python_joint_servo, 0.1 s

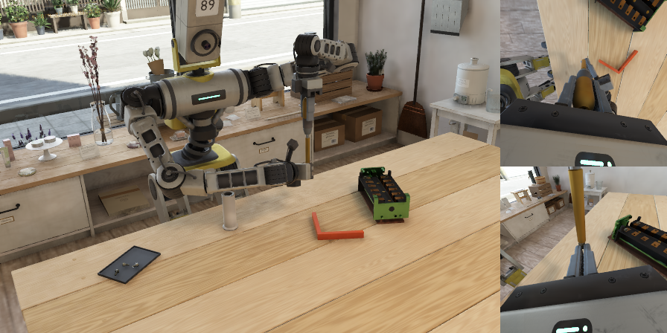R joints 55 1 -69 71 -63 61 -84, 352 208 132, -46 83 -31, 83 53 17, 4. L joints 116 57 -86 118 -65 105 143, 343 217 307, 0 -1 -100, 98 -20 1, 29. Torso joints 358. Base. Camera 1512 -602 760, -81 43 -40, 48 87 -5
right.servo_j([0.956, 0.023, -1.202, 1.247, -1.102, 1.068, -1.467])
right.gripper.move(0.004)
left.servo_j([2.021, 0.995, -1.498, 2.062, -1.130, 1.834, 2.504])
left.gripper.move(0.029)
torso.move(0.358)
base.move(0.000, 0.000, 0.000)

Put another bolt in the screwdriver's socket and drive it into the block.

right.servo_j([0.958, 0.020, -1.198, 1.239, -1.098, 1.071, -1.470])
right.gripper.move(0.000)
left.servo_j([1.993, 0.996, -1.471, 2.068, -1.139, 1.847, 2.143])
left.gripper.move(0.020)
torso.move(0.359)
